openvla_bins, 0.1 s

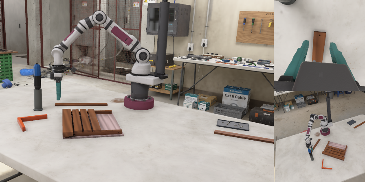R -426 31 1557, -5 97 24, -18 -24 95, 45. Camera 468, 5 -97 -24

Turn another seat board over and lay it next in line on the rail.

140 123 130 128 128 128 144
